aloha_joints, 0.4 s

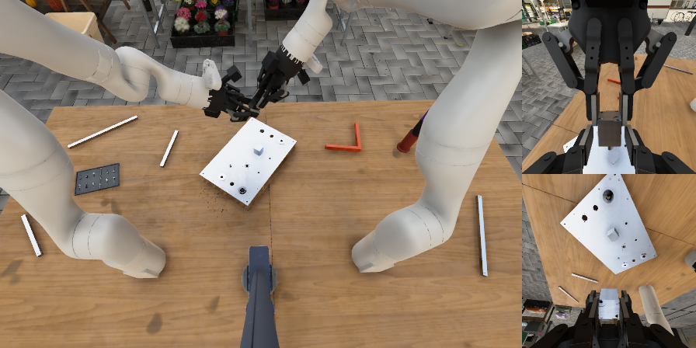R joints 19 24 2 90 -39 71 -75, 441 -17 291, -18 55 -82, -95 -31 0, 26. L joints 3 16 -12 127 -88 41 131, 430 18 266, 25 -78 -58, -95 -31 0, 43. Camera -94 -2 808, 49 -1 -87, -2 -100 0
[0.061, 0.271, -0.213, 2.215, -1.538, 0.707, 2.294, 0.50, 0.340, 0.416, 0.036, 1.572, -0.676, 1.239, -1.306, 0.30]

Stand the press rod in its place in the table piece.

[0.016, 0.225, -0.187, 2.219, -1.452, 0.765, 2.236, 0.50, 0.340, 0.416, 0.037, 1.571, -0.676, 1.240, -1.306, 0.00]
